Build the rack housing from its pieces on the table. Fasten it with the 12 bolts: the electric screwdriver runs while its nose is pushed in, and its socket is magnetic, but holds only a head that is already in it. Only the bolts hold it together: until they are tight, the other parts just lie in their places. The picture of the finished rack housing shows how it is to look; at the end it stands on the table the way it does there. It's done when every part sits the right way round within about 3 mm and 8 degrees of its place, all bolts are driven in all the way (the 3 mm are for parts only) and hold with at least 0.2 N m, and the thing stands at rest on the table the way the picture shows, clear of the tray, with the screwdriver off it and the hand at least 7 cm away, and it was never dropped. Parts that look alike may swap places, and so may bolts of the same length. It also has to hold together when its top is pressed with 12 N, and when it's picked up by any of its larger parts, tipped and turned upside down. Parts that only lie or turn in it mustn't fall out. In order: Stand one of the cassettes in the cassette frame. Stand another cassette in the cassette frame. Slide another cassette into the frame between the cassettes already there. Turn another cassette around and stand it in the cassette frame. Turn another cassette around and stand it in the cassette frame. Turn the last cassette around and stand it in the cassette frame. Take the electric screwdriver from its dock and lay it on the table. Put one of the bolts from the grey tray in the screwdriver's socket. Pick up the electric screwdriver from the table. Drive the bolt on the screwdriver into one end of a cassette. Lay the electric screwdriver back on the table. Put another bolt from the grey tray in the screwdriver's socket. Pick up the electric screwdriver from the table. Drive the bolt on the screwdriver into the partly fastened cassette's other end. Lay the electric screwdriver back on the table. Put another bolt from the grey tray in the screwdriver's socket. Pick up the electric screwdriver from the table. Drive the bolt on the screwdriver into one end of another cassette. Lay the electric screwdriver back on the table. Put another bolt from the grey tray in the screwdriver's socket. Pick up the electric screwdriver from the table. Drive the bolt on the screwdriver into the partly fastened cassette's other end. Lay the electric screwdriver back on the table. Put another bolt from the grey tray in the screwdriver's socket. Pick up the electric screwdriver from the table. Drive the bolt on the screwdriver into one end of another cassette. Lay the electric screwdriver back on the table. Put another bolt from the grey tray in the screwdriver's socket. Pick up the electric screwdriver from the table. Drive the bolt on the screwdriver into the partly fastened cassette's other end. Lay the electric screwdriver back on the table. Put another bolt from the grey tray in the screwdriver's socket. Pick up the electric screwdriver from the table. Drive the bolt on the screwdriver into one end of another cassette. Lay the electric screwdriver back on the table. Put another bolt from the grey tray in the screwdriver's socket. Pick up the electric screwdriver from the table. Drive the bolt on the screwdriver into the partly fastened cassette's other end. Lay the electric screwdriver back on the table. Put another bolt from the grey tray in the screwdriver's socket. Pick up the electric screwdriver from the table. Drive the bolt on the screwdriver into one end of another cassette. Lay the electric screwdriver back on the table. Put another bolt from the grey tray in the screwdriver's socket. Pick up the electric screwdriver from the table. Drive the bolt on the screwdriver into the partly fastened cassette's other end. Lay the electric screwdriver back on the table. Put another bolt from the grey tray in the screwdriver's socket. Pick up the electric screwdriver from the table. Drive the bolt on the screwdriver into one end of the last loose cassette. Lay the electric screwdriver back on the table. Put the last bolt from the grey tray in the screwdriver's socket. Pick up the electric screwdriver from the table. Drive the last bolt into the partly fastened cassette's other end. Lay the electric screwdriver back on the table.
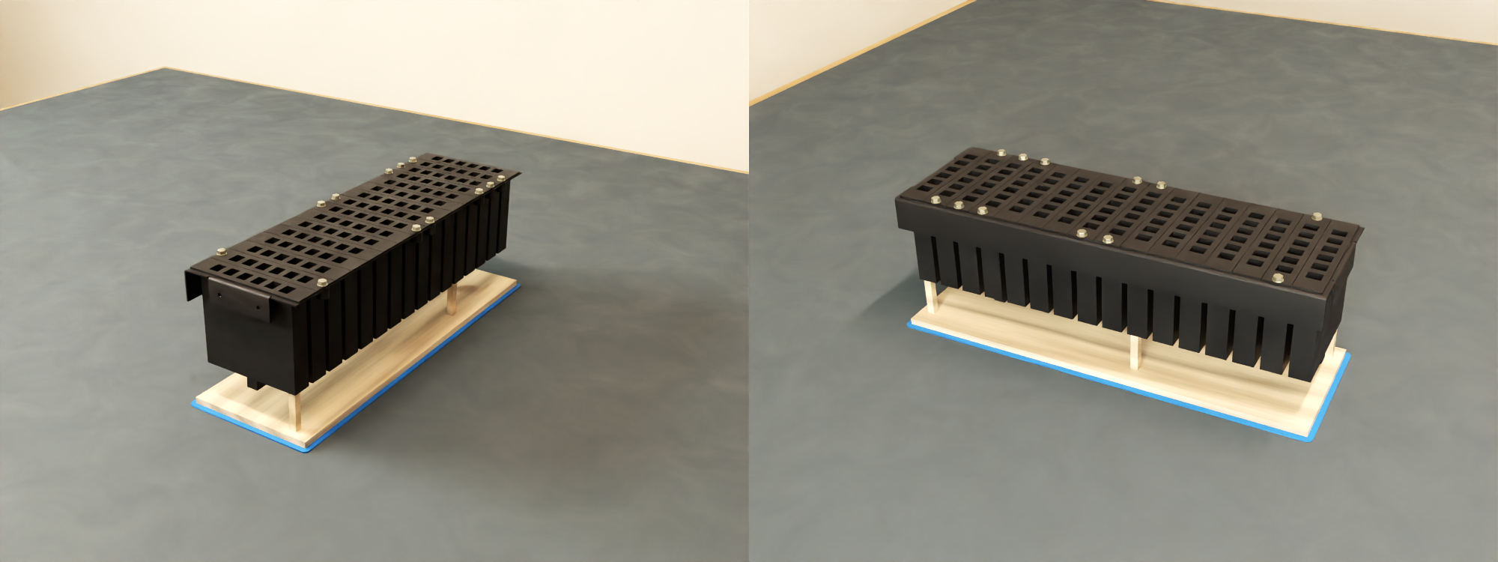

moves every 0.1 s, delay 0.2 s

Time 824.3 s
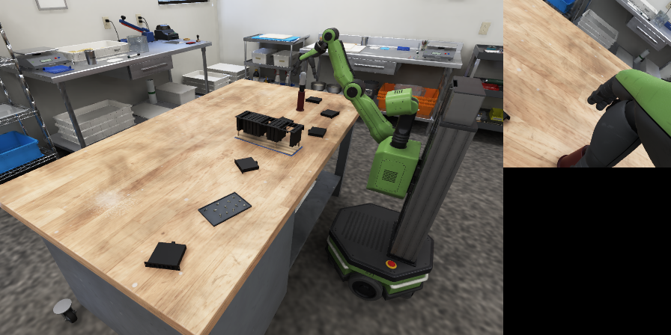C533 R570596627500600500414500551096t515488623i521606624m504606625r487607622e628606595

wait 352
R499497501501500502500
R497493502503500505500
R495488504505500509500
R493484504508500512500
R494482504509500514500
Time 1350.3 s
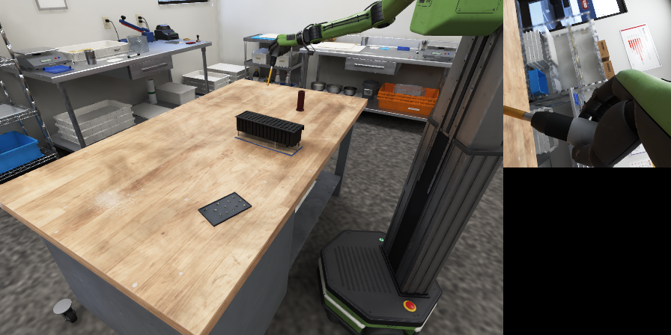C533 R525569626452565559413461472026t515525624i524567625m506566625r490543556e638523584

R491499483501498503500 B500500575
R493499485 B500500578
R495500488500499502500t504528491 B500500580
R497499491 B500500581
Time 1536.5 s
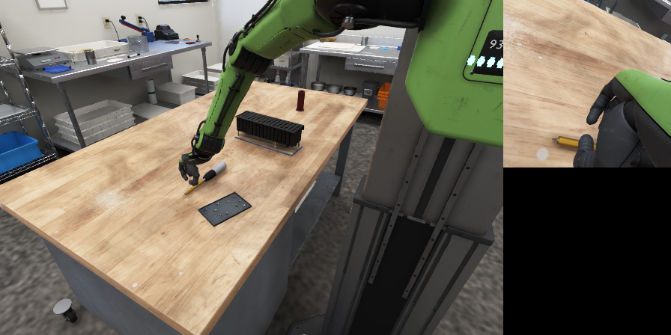C533 R444642448491599493435500576007t517531607i518563608m506544574r490540566e499530424

hold
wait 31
Rt501498503i499503505m500500503
Rt501489512i499514514m499502518
Rt501476517i501530517m498517538
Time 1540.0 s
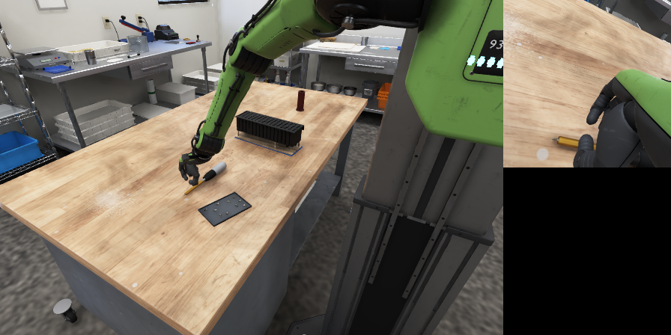C533 R444642448491599493435500576007t517531607i518563608m506544574r490540566e499530424

Rt499465513i503535510m499550545
Rt498471505i505523502m501554532
Rt498481499i505509499m502542512
Rt498491498i504505498m501520500
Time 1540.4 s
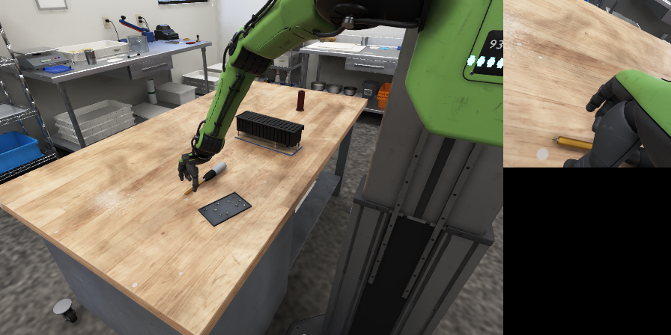C533 R444642448491599493435500576071t517501625i519599626m504575621r490540566e499530424

Ri502504499
Rm500504499
hold
hold
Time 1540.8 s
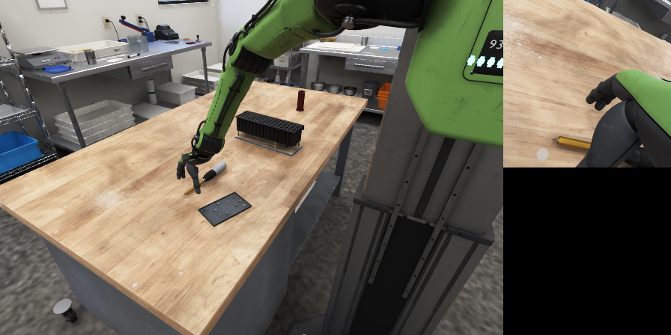C533 R444642448491599493435500576096t515488623i524606624m506605625r490540566e499530424

hold
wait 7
Rt500506501i500495501m500497500
R495500492498499500500t500516501i500486501m500489500
R489500481496497501500t500517501i500486501m500488500
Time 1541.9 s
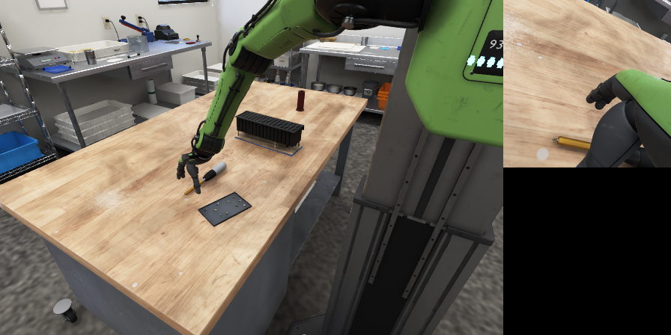C533 R444642448491599493435500576096t515488623i524606624m506606625r490540566e499530424

R483498470494496501500t500514500i500488500m500488500
R478496462493494501500t500507500i500489500m500488500
R476493458492493501500t500507500i500490500m500488500
R477490458491492500500t500506500i500496500m500494500
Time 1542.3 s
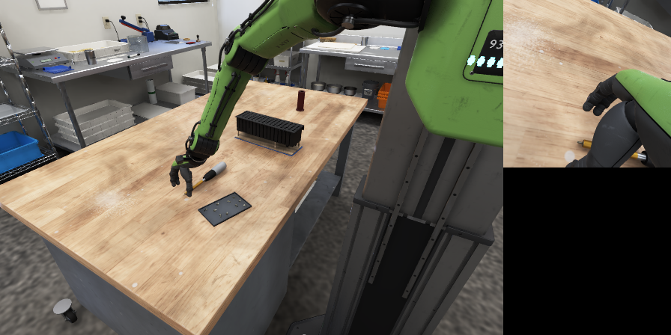C533 R439641438491599486432504573069t515507624i524589626m506592625r490540566e497530423

R478489460491490499500i500497500m500495500
R477489459492487499500m500499500
R476487460492483498500t500506500i500496500m500497500r500500498
R477484462493478497500t500507500i500496500m500497500r500500497
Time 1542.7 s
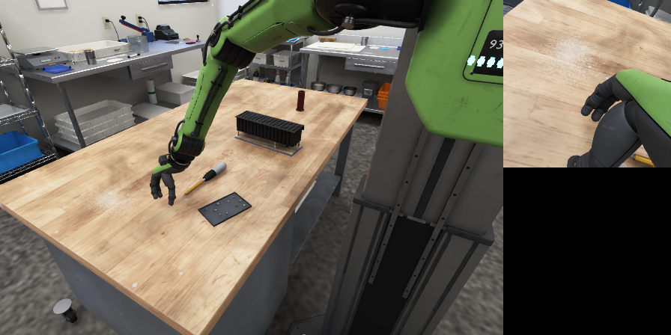C533 R429637420494596472422513562054t515513624i524581626m506582625r490540566e489526420

R480482467494475497500t500499500i500501500m500498500r500500501
R483482472495474497500i500502500r500500502
R484483474496476499500
R484484473496478502500
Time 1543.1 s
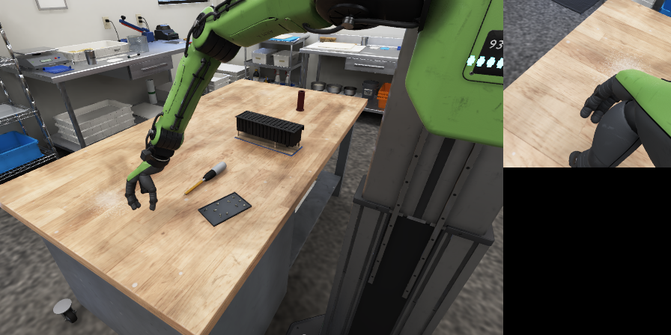C533 R420630404509593464407521532048t515516624i524579626m506580625r490540565e481521416

R485491474495483506500
R486499476495489509500
R491505481496494509500
R496508487498497507500
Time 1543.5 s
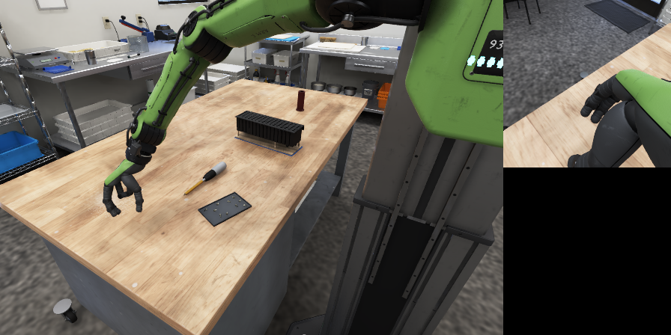C533 R414625393515591462402517502052t515513624i524580626m506580625r490540566e477521413

R499506493
hold
R500501500
hold
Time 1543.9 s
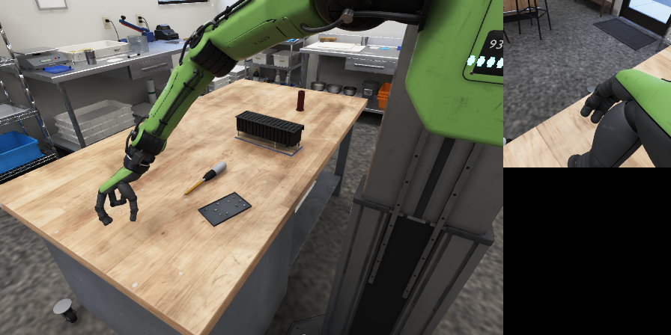C533 R411627388510591460400509497052t515513624i524580626m506580625r490540566e479528412

hold
R500500501 B500500497
R500500505499501500500 B500500489
R502502515499503499500 B500500475
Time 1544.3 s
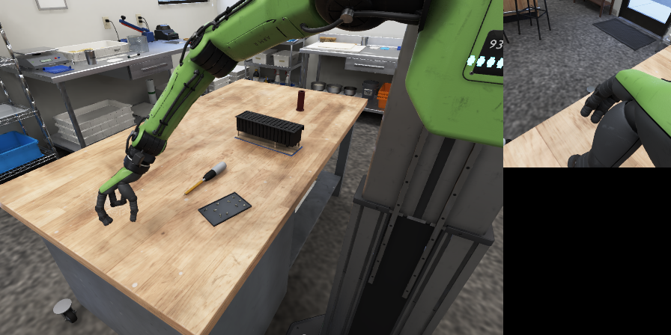C533 R411627388509591460400509497052t515513624i524580626m506580625r490540566e479528412

R504503526500504499500 B500500461
R507504533500505499500 B500500449
R509504532500505499500 B500500440
R510503528500504499500 B500500433
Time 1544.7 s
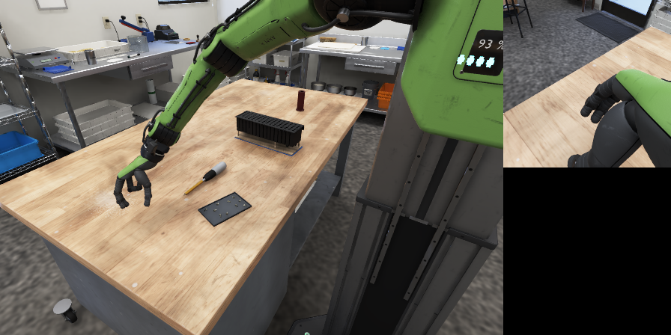C533 R417628410505591459401510510052t515513624i524580626m506580625r490540566e485529419

R509501523499503499500 B500500428
R509501517499503500500 B500500424
R507501511500502500500 B500500424
B500500428
